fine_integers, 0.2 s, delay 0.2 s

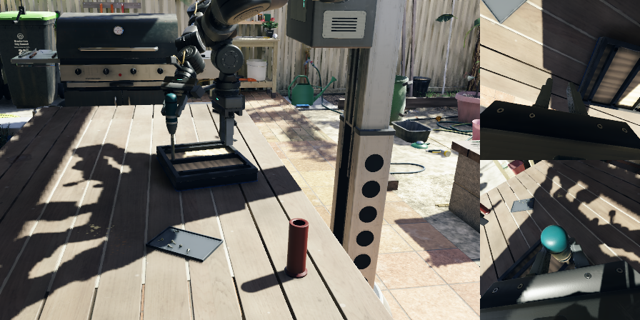R 519 52 198, 31 71 -64, 92 -39 0, 36. L 367 281 181, 0 0 -100, 25 -97 0, 28. Base. Camera 453 1439 543, -10 -93 -34, -99 10 2
51883,5174,19759,-20724,-13703,-9797,3633,36703,28065,18136,31164,3968,-50,2843,0,0,0

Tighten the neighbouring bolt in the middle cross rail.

51916,5207,20125,-20832,-13586,-9830,39,36770,28078,18120,31167,3962,-60,2843,4,4,-1
